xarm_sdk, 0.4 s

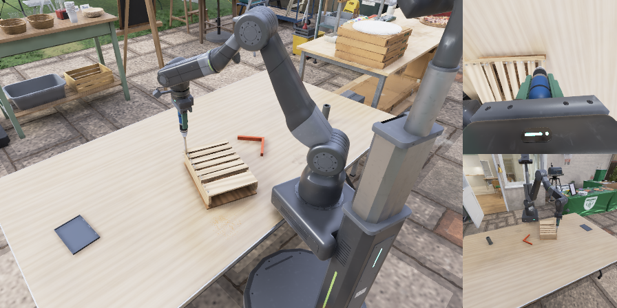R 538 316 985, 0 1 -100, 100 -2 0, 32. Base. Camera -498 633 1645, 71 -36 -61, -46 -89 0
arm.set_servo_cartesian([537.5, 316.4, 984.7, -179.9, -0.8, 89.0])
arm.set_gripper_position(247)
base.move(0.0, 0.0, 0.0)

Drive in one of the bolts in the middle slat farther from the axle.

arm.set_servo_cartesian([521.8, 317.1, 995.9, -180.0, -0.9, 89.0])
arm.set_gripper_position(0)
